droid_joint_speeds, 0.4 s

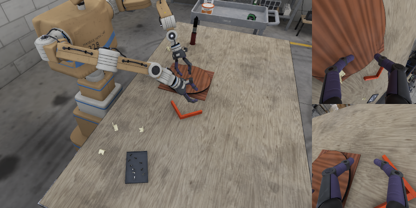R joints 96 0 -127 47 -16 2 -120, 692 -34 88, 66 41 -63, 23 -91 -35, 49, tips 0 -33 146, 0 33 147. L joints 109 19 -124 85 -37 -5 -40, 585 142 80, 50 -24 -83, 81 -22 55, 50, tips 0 34 146, 0 -33 147. Torso joints 403. Base. Camera 780 -856 824, -25 65 -71, 93 37 1

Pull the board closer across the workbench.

[-0.07, -0.05, 0.05, -0.12, -0.02, -0.04, -0.16, 0.60, 0.000, 0.000, 0.000, 0.000, 0.000, 0.000, -0.12, 0.08, -0.04, 0.02, 0.21, -0.32, -1.79, 0.60, 0.000, 0.000, 0.000, 0.000, 0.000, 0.000, -0.006, 0.000, 0.000, 0.000]
